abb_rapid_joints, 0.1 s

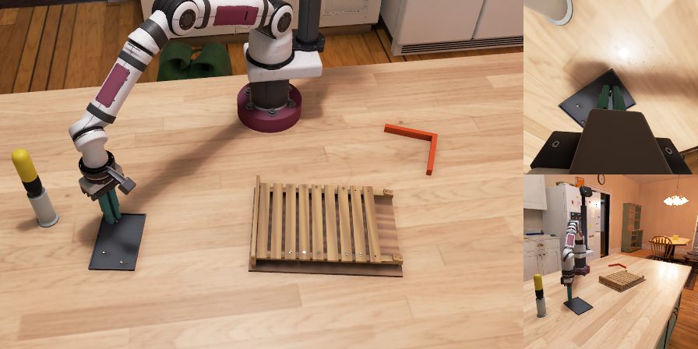R joints 50 59 69 -16 60 73, 328 -393 26, 0 -1 -100, -66 75 0, 6. Camera 1131 -171 995, -67 9 -74, 13 99 0
MoveAbsJ [50.1,58.9,69.3,-16.2,60.3,72.7], vmax, fine, tool0;
g_MoveTo 6.3;

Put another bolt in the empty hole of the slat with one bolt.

MoveAbsJ [50.1,59.4,69.3,-16.1,59.8,74.8], vmax, fine, tool0;
g_MoveTo 6.4;
